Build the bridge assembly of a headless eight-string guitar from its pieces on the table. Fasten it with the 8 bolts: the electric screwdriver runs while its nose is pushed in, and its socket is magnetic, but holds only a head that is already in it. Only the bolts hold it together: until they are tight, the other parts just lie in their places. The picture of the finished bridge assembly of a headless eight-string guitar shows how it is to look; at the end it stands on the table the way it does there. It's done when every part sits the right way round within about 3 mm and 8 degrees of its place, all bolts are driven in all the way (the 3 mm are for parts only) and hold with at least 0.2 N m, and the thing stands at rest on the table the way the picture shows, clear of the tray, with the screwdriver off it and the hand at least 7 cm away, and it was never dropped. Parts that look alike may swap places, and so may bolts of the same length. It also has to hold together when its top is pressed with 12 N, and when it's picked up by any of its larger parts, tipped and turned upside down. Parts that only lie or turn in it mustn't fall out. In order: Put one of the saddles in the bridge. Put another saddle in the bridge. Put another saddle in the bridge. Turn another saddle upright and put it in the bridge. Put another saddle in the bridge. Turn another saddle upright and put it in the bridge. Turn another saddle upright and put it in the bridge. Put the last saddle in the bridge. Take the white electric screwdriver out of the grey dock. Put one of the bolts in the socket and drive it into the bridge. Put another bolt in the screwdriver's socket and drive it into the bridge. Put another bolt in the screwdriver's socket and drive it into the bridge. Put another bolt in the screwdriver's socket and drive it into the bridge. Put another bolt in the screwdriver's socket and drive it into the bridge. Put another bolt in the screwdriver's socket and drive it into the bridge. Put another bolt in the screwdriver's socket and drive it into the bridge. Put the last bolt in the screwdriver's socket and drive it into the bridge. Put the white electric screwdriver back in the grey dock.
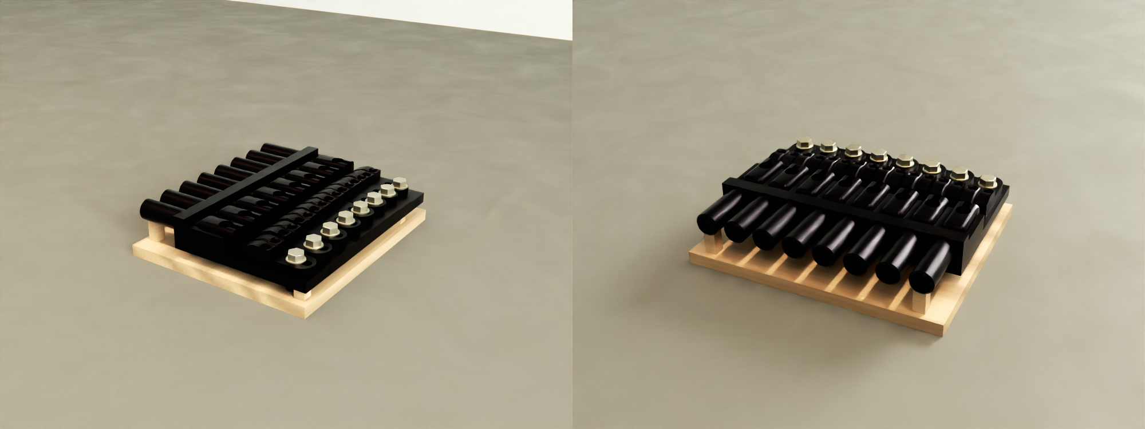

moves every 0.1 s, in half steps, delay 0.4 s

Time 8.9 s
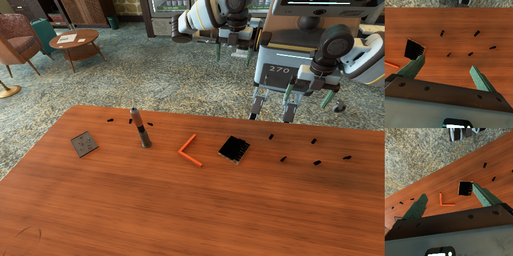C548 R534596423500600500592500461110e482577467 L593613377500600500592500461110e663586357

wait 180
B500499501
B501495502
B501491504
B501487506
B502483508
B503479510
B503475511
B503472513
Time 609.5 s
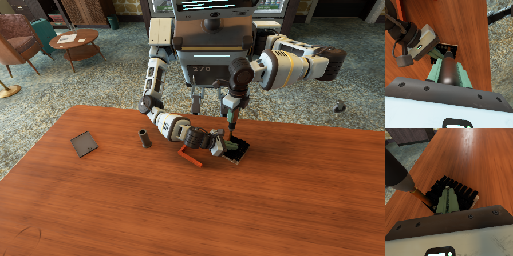C548 R539671372586549513515500401003e439648420 L534637384500600500568500573034e610587397

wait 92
L500510500
L500506500
L501502498
L501500498
hold
L500502500
hold
hold
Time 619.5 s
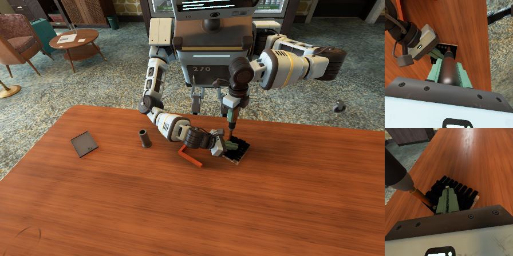C548 R539671372586549513515500401003e439648420 L534637384500600500568500573034e610587397

L500506500
L500508500
L500512500
L500512500
L501512498
L501512498
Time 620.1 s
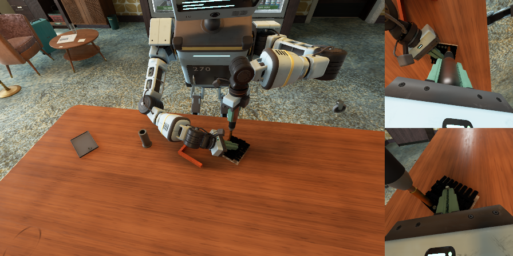C548 R539671372586549513515500401003e439648420 L534636384500600500568500573034e610587397

L501512498
L500512500
L500514500
hold
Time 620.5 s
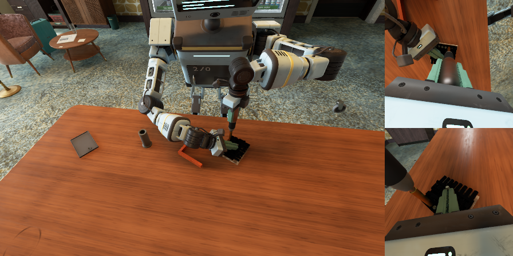C548 R539671372586549513515500401003e439648420 L534637384500600500568500573034e610587397

hold
hold
hold
hold
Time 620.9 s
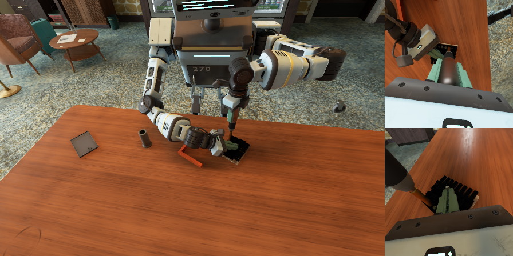C548 R539671372586549513515500401003e439648420 L534637384500600500568500573034e610587397

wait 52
L501512498
R498508499 L501508498
L501498498
L500478500
L500458500
R500498500500498500500 L502428496
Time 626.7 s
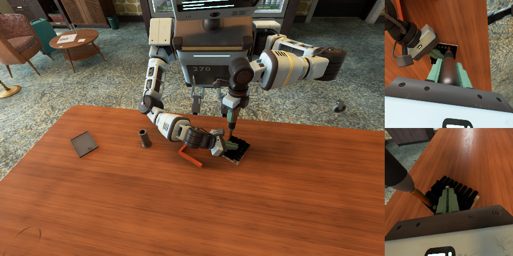C548 R539671372586549513515500401003e439648420 L534637384500600500568500573034e610587397

R500484500501496494500 L505412489
R504466502506488474500 L514414476
R505460503509480458500 L525432463
R505468503510482461500 L531464455
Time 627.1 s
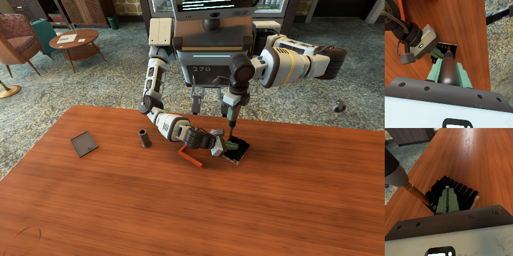C548 R539671372586549513515500401003e439648420 L534631384500600500568500573034e609583398

R504476500507488472500 L529492454e511498505
R502488501 L522508464
R500496500 L515510478
L507510490
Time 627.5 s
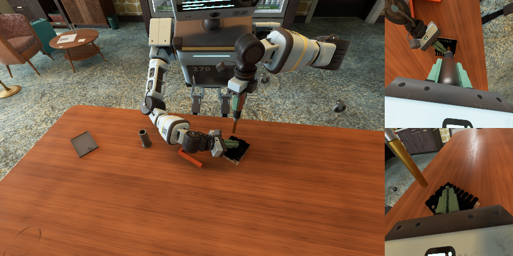C548 R540665372592530524525500403003e444651421 L537615378500600500568500573034e610578399

R500500500500500500500 L502510496
L500506500
hold
hold
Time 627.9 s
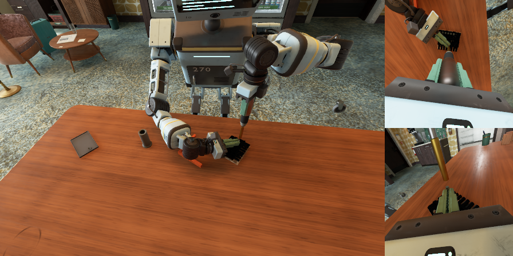C548 R540662372594521528528500404003e446652421 L542616371500600500568500573034e611579400

hold
hold
hold
hold
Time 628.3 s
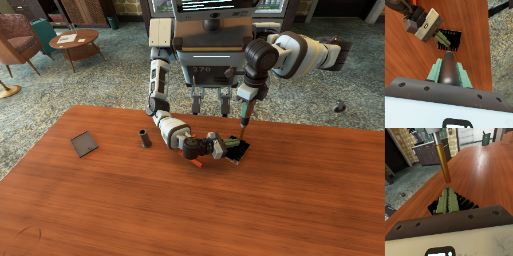C548 R540662372594521528528500404003e446651421 L542618371500600500568500573034e612580399

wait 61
L499500502
L496502503
L494502504
L494502504
L494502504
L496502503
L497502501
hold
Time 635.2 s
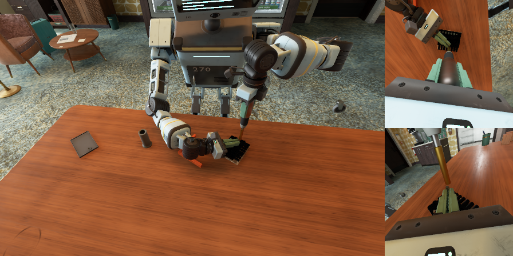C548 R540662372594521528528500404003e446652421 L541618371500600500568500573034e611580399

L500502500
hold
L500502500500496500500
L500500500500482500500
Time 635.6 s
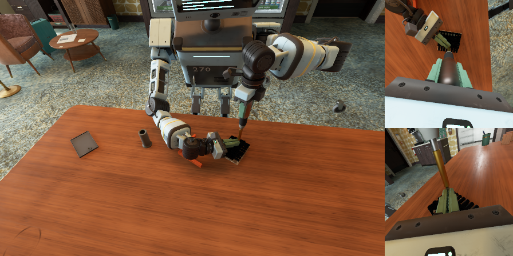C548 R540662372594521528528500404003e446652421 L540619372500600500568500573034e611581399

L500500500500468500500
L500500500500464500500
L500500500500462500500
L500500500500462500500
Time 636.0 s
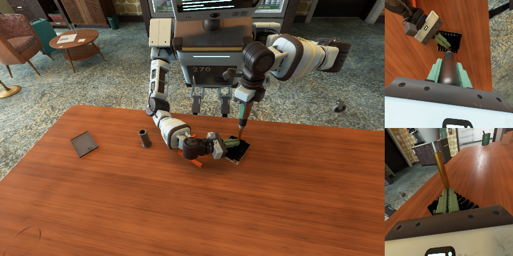C548 R540663372594521528528500404003e446652421 L540620372500600500566500575034e611581399

L499500502498462499500e501488503
L499500502498464499500
L500500500500464500500
R499500502501500498500 L500502500500462500500
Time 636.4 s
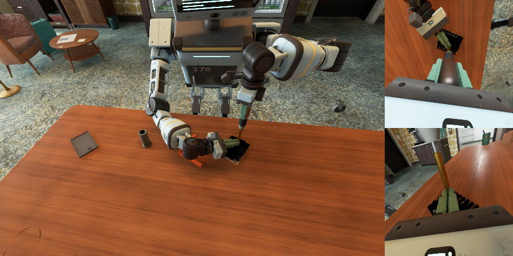C548 R540663372594522528528500404003e446651421 L540620372499600500544500590034e611580399

L500500500500462500500
L500500500500464500500
L500500500500464500500
L500502500500462500500
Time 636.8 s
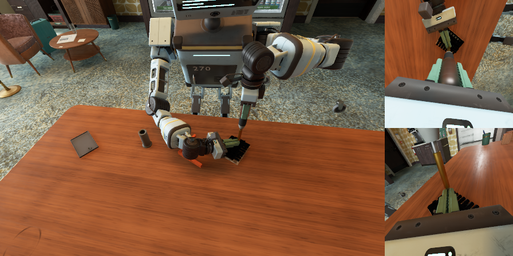C548 R540663372594521528528500404003e446651421 L540620372500600500517500598034e611579399

L500502500498462499500
L500500500498464499500e500488504
R500496500 L500500500500468500500
L500496500500482500500
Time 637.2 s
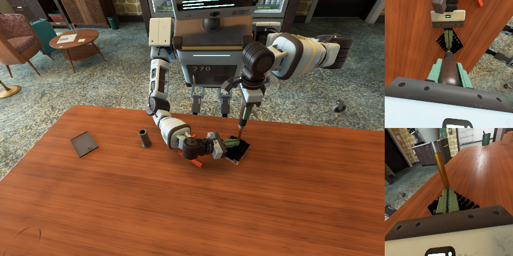C548 R540663372594521528528500404003e446651421 L540620372499600500493500600034e611578400

hold
hold
hold
hold
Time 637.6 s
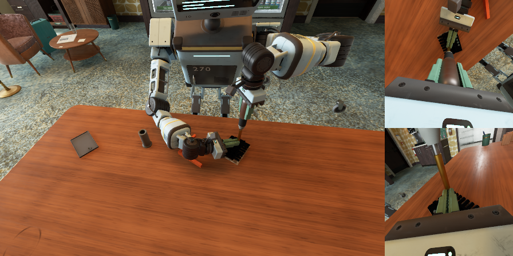C548 R540662372594521528529500404003e446651421 L540620372499600500465500594034e611576400

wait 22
L500494500
hold
hold
hold
hold
hold
hold
hold
hold
hold
hold
hold
hold
hold
hold
hold
hold
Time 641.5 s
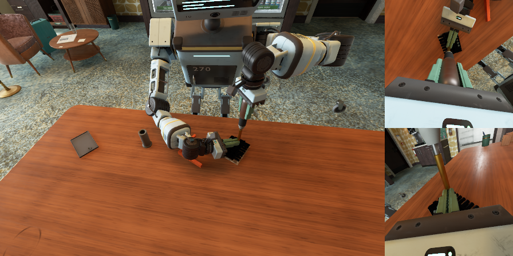C548 R540662372594520528528500404003e446651421 L540620372500600500465500594034e611576400

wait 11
R500504500499500502514
R500504500499500502508
hold
hold
R497498501
R487494500
R470488501500500500510
R449472504504500502500
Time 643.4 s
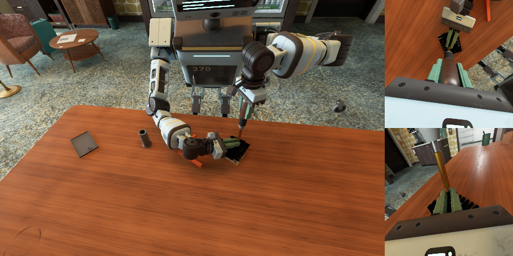C548 R540663372594521528528500404011e446651421 L540620372500600500465500594034e611576400

R433454505509502504500 L498498504
R429436505517504511500 L496500513
R430426506525508517500 L494502526
R437420505536512522500 L488508543
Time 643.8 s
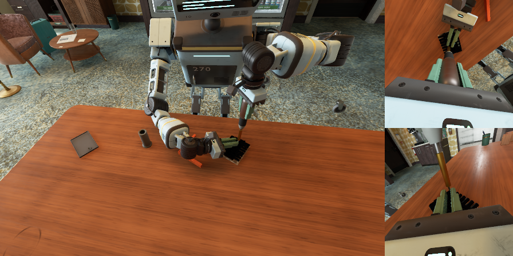C548 R536661372594521528528500404019e441651422 L540620372500600500465500594034e611576400

R442420505543514525500 L484516557
R445422504550516531500 L485528555
R447424503552520534500 L489534541502500501500
R447424503554524535500 L495532524
